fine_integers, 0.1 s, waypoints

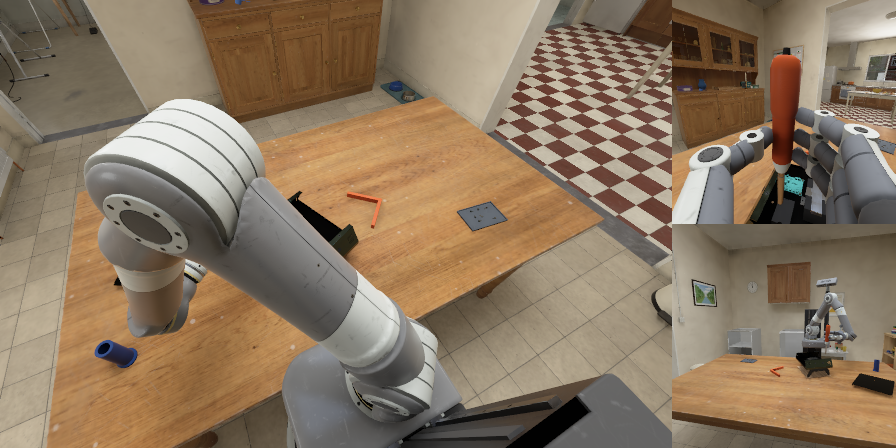R 501 130 295, 66 -75 6, -75 -66 -3, 23, tips 0 -25 175, 30 22 178, 0 22 178, -30 22 178. Base. Camera 8 125 775, 56 -26 -79, -42 -91 0
50058,13010,29508,16613,-7750,17772,2297,0,-2476,17528,3034,2177,17754,0,2152,17829,-3034,2165,17818,0,0,0

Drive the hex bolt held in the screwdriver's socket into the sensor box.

51388,13490,25508,16632,-7637,17822,816,0,-268,16614,3034,979,17273,0,859,17331,-3034,695,17324,26,-1,-4
